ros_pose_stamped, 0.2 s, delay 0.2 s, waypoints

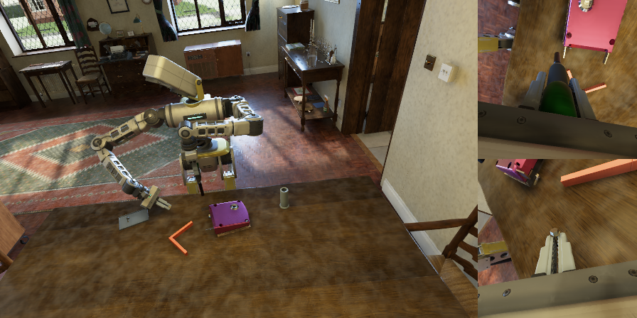R 359 -199 63, 15 73 -67, 79 -49 -36, 5. L 375 -12 278, -1 1 -100, 100 7 0, 34. Base. Camera 1372 162 987, -82 2 -57, 10 99 -11
right_pose: {position: {x: 0.3587, y: -0.1993, z: 0.0630}, orientation: {x: -0.829, y: -0.383, z: -0.241, w: 0.330}}
right_gripper: {position: 0.0051}
left_pose: {position: {x: 0.3752, y: -0.0124, z: 0.2780}, orientation: {x: -0.681, y: -0.732, z: -0.003, w: 0.006}}
left_gripper: {position: 0.0342}
base: {forward: 0.0000, left: 0.0000, turn_left: 0.000}

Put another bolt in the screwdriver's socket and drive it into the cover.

right_pose: {position: {x: 0.3637, y: -0.1496, z: 0.0630}, orientation: {x: -0.739, y: -0.444, z: -0.337, w: 0.379}}
right_gripper: {position: 0.0044}
left_pose: {position: {x: 0.3692, y: -0.0721, z: 0.2740}, orientation: {x: -0.733, y: -0.680, z: -0.002, w: 0.005}}
left_gripper: {position: 0.0242}
base: {forward: 0.0001, left: 0.0000, turn_left: 0.000}
